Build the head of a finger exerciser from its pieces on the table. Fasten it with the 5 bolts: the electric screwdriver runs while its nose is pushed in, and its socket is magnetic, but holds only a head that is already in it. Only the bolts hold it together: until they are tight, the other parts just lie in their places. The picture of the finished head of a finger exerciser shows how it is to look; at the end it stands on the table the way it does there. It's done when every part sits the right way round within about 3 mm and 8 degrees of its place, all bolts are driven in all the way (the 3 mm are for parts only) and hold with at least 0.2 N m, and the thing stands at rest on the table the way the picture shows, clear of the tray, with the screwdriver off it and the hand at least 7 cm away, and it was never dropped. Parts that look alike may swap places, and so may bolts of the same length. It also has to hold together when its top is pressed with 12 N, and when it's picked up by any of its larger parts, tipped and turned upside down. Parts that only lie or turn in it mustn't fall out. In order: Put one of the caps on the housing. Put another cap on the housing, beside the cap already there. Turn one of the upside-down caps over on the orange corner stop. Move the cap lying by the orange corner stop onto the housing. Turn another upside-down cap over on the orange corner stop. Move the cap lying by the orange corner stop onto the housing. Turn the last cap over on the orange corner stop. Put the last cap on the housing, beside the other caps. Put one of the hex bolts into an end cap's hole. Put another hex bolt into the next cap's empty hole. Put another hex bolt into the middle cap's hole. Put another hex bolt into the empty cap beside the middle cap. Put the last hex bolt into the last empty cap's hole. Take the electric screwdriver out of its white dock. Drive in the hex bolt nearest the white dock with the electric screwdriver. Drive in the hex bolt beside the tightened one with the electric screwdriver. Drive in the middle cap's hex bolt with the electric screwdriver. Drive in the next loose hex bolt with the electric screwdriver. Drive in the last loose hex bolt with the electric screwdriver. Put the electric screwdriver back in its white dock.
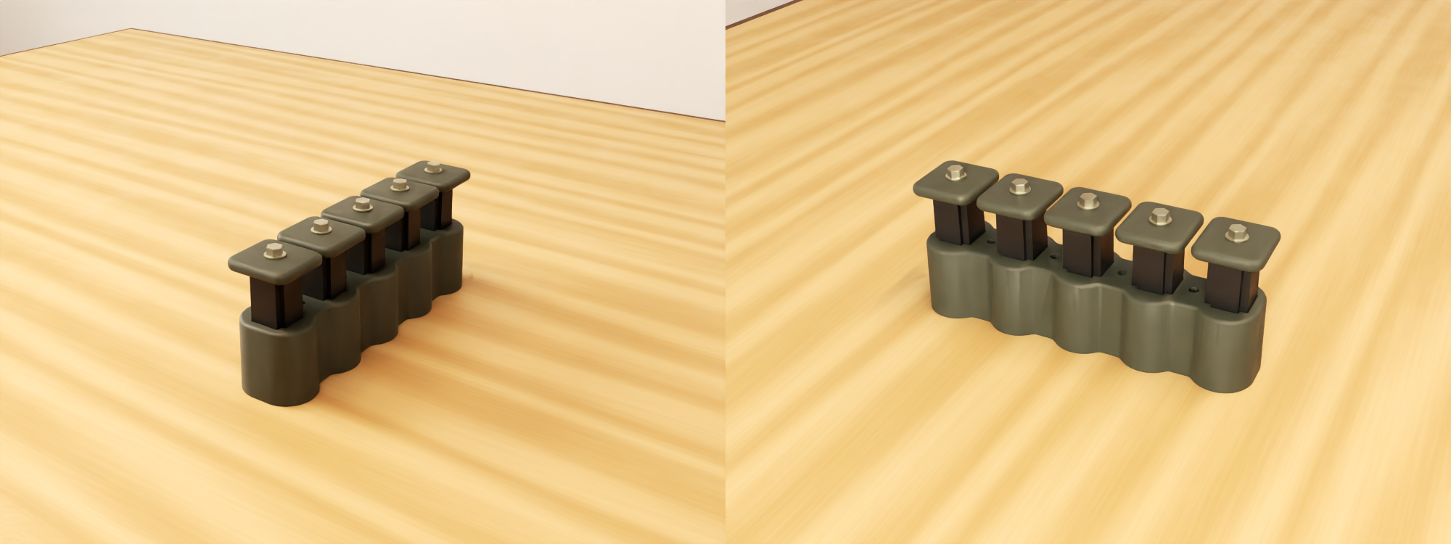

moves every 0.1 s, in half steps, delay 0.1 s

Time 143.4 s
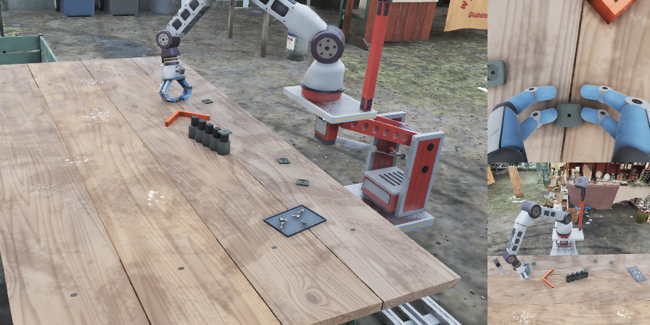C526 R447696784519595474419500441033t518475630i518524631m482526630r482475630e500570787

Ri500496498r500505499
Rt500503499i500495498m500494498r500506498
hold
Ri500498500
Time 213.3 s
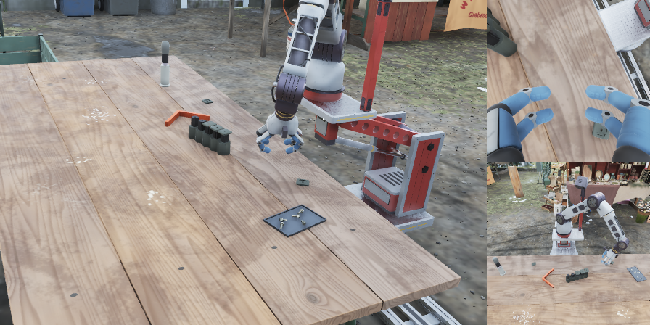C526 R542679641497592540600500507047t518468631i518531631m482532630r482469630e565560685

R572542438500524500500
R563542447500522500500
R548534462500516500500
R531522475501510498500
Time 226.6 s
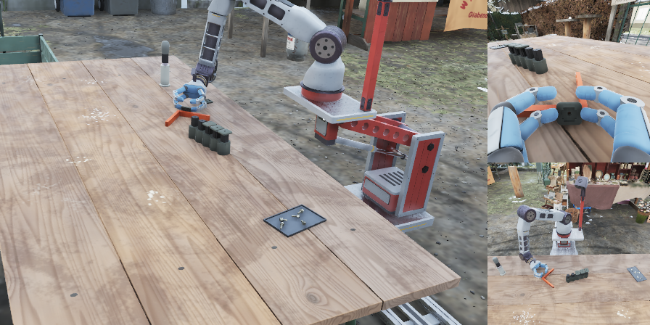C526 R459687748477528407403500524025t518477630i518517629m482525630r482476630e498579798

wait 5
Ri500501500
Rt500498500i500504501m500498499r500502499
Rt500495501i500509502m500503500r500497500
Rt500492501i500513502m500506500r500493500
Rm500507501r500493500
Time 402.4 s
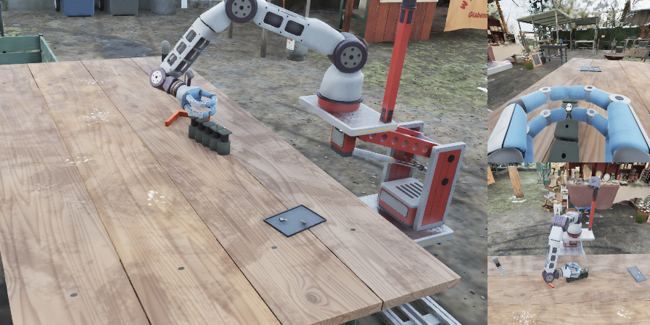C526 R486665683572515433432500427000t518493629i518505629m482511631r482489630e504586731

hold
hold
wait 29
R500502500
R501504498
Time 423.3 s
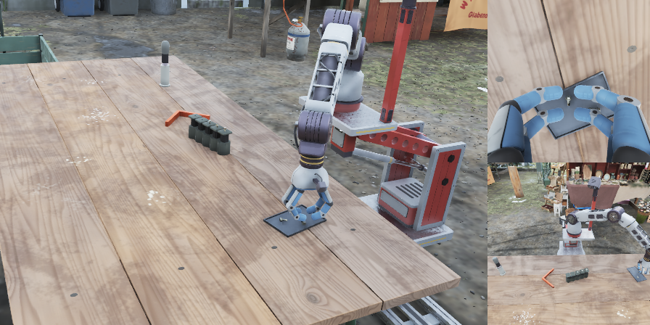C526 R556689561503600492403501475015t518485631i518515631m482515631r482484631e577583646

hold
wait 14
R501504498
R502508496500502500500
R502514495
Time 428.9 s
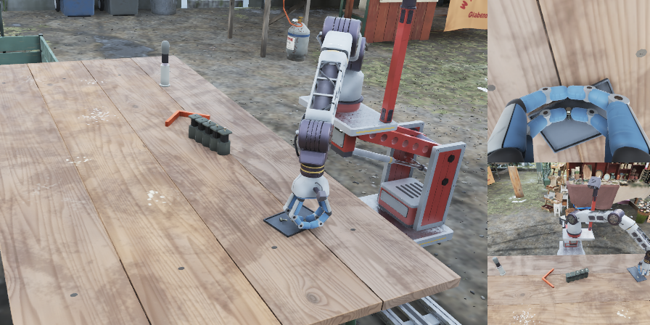C526 R557694558503600492403501475000t518493630i518505630m482511631r482488631e577587644

R500476500
R500482500
hold
R500498500
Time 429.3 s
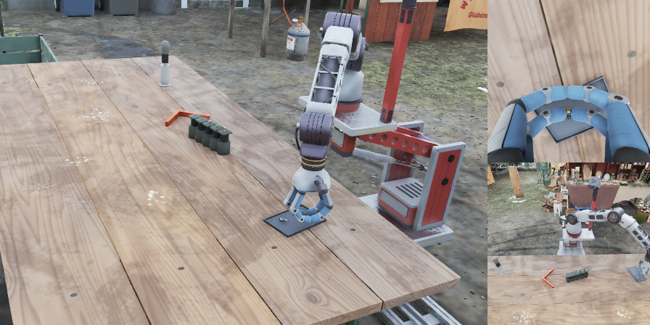C526 R557689558503600492403500475000t518493630i518505630m482511631r482488631e577585645

hold
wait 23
R496498505
R490496513501500498500
R478490525502500495500
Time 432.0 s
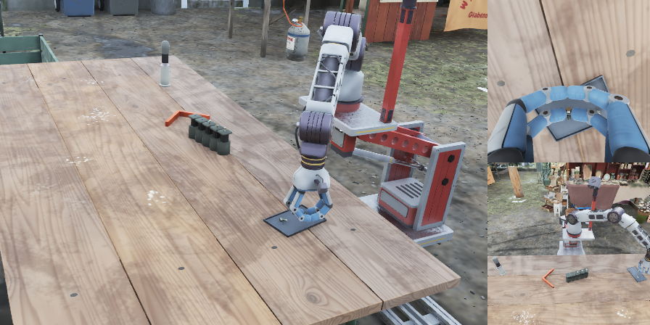C526 R556689559503600492403501475000t518493630i518505630m482511631r482488631e577584645

R465486535504500491500
R453482547506498487500
R446482557505498485500
R444480567506498483500
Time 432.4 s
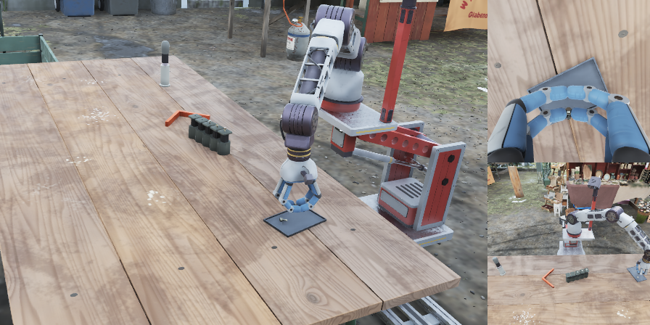C526 R549686567510599495404508475000t518493630i518505630m482511631r482488631e572581648

R445480569504498482500
R445484569504498482500
R445488569502498481500
R447490568500498480500
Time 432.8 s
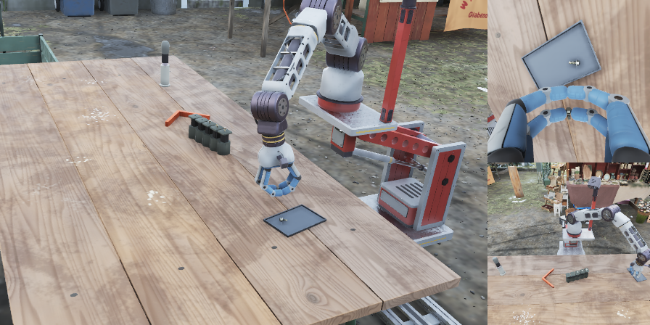C526 R538682581522598497406520474000t518493630i518505630m482511631r482489631e562575655

R451488566497500481500
R456486564496500480500
R460488563496500480500
R464488565494500480500
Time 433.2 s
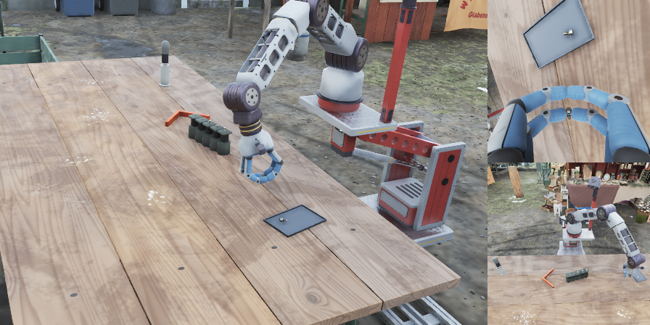C526 R528680594535594495409533473000t518493630i518505630m482511631r482489631e553572663

R464488565491500481500
R465490568489502480500
R467488568489502482500
R467486568486502483500
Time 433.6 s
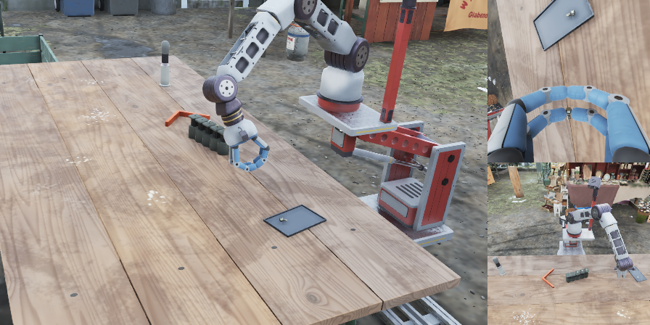C526 R521677609549586488415544471000t518493630i518505630m482511631r482489631e542568673

R467486564483504484500
R466486566481506483500
R467482568480506482500
R468480571476506485500
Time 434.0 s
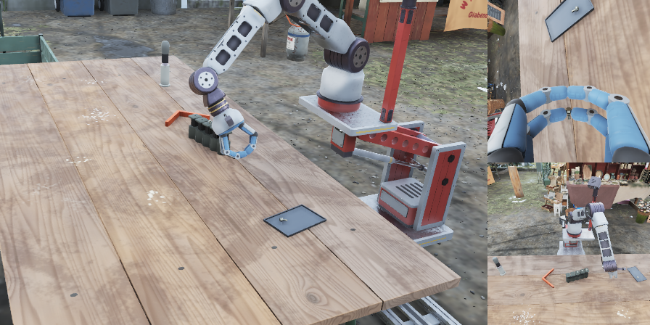C526 R515674620557579477419549468000t518493630i518505630m482511631r482489631e536566681

R468478571473508486500
R467478573472512489500
R464480576469514490500
R464480580466516493500
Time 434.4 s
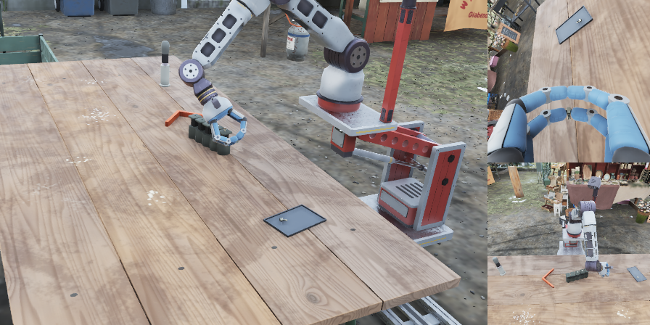C526 R507668636561566456421549463000t518493630i518505630m482511631r482489631e528561698

R463482582463518494500
R462482584461520498500
R460484585462522502500
R456486583462524507500
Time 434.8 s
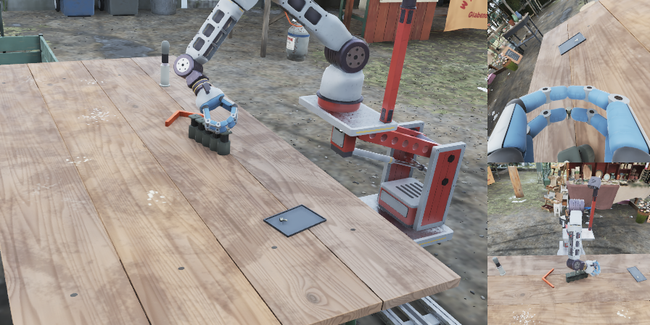C526 R500665651556552435417542462000t518493630i518505630m482511631r482489631e523560710

R457486577465524510500
R458490573468524512500
R462492570472526514500
R463498571474526514500
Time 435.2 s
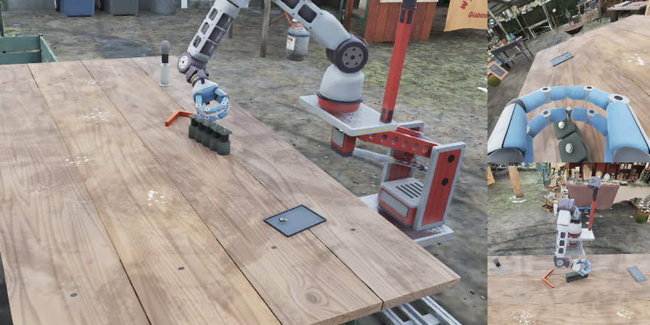C526 R491662666539537416409527469000t518493630i518505630m482511631r482489631e519560725

R468502571476526515500
R471510570479524517500
R471516568481526518500
R474518563484524517500
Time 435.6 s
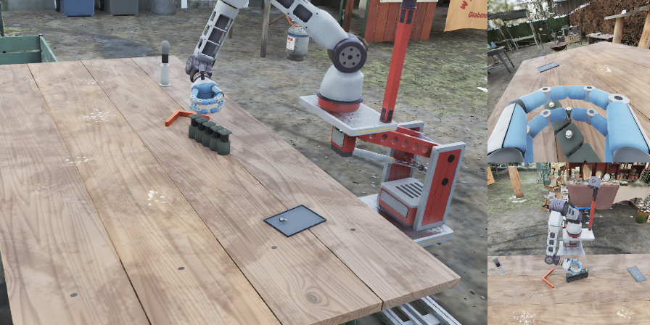C526 R483662680519526405402512483000t518493630i518505630m482511631r482489631e516562738

R480518555487520514500
R486514540491516511500
R490510526494510508500
R494504513498506505500
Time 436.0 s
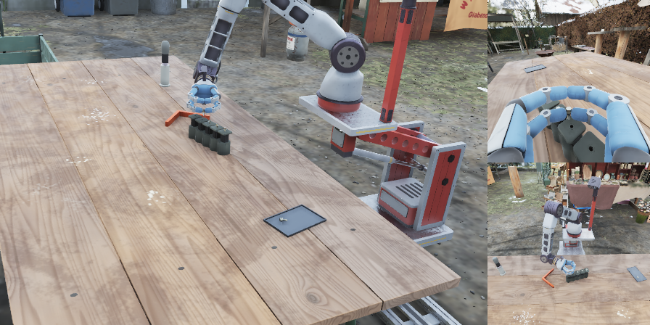C526 R479665690504518402400502496000t518493630i518505630m482511631r482489631e513566748

hold
R500500500
hold
hold
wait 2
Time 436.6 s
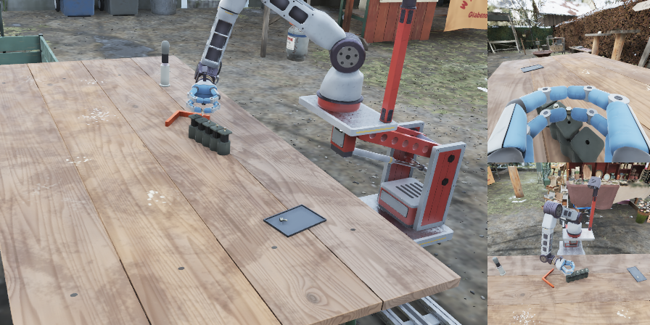C526 R478666691502518402400500498000t518493630i518505630m482511631r482489631e513567749

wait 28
R500502500498500499500
R500506500
R500510500496500500500
R500510500496500500500
R500510500496500500500
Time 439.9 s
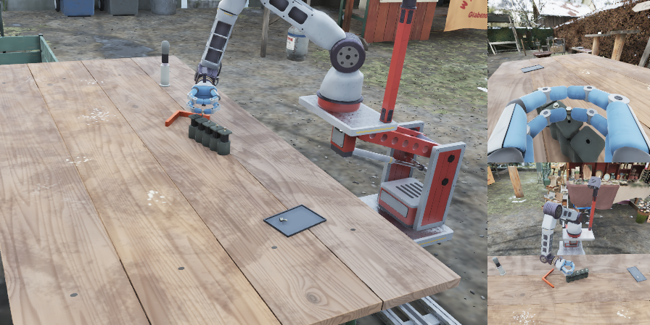C526 R478667691502516401400500498000t518493630i518505630m482511631r482489631e512569749

R500508500
hold
R500502500
hold
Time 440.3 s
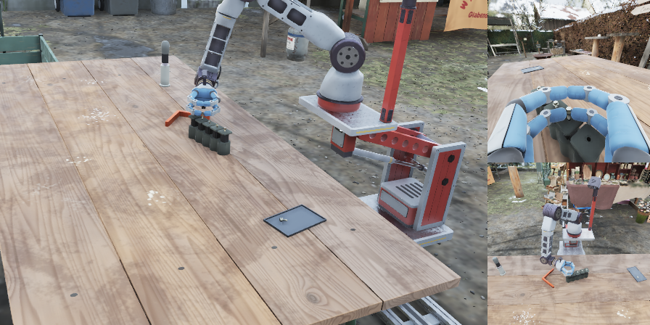C526 R478668691502514401400500498000t518493630i518505630m482511631r482489631e511571750

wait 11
R500502500499500502500
hold
R499504502
R500504500498500499500
R500504500496500498500
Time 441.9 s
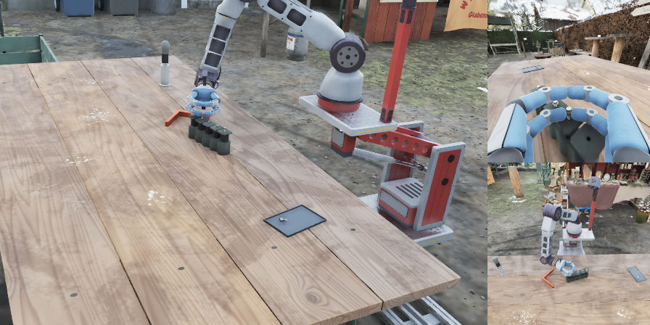C526 R478669691502514401400499498000t518493630i518505630m482511631r482489631e510572750

R500502500496500500500
R500502500496500500500
hold
hold
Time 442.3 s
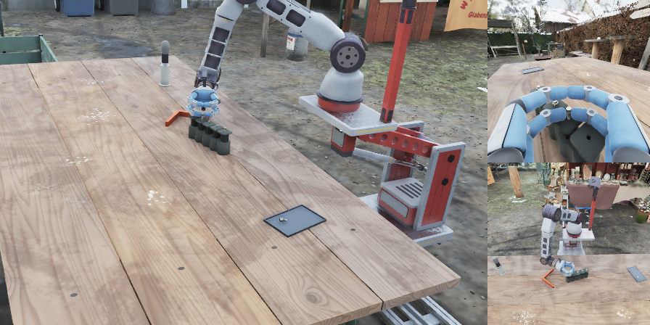C526 R478669691502511401400499498000t518493630i518505630m482511631r482489631e510573750

hold
Ri500497498
hold
hold
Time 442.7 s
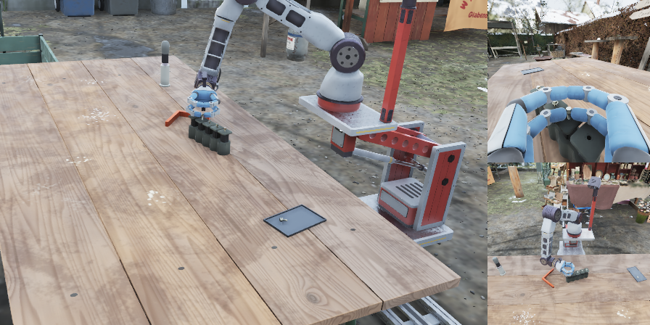C526 R478669691502511401400499498000t518493629i518504629m482510631r482489631e509574750

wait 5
R500502500
R500504500498500499500
R500506500
R500508500496500500500
R500506500
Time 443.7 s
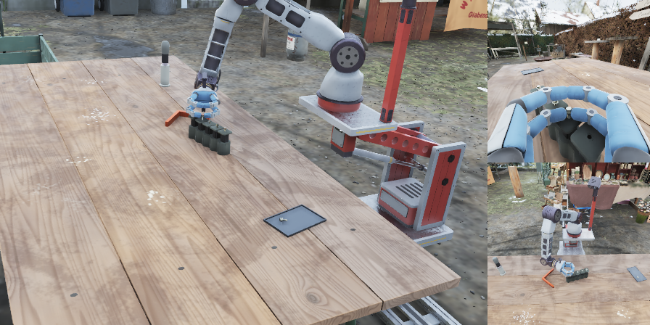C526 R478670691502510401400500498000t518493629i518504629m482510631r482489631e509575750

R500506500
hold
hold
Rt500500499i500499499m500497498r500504498
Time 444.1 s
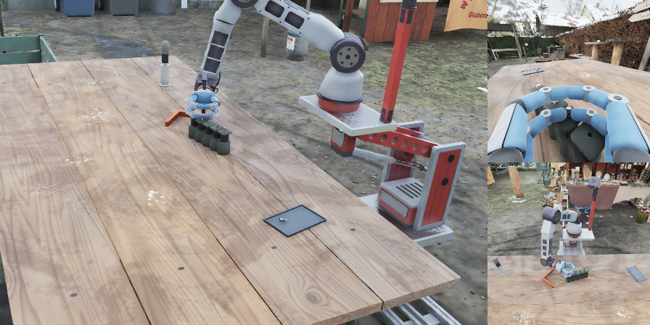C526 R478671691502509400400500498000t518494629i518504629m482507628r482492629e508576750

R500502500t500494501i500506501m500505502r500495501
Rt500489503i500513502m500511503r500490502
Rt500490502i500514502m500512503r500489502
Rm500510502r500491501
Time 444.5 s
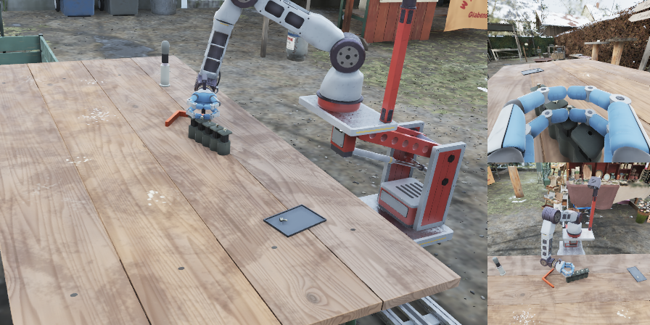C526 R478671691502509400400500498004t518488630i518508630m482509629r482489629e508577750

Rm500504500r500496500
Rm500501500r500499500
hold
R499498502
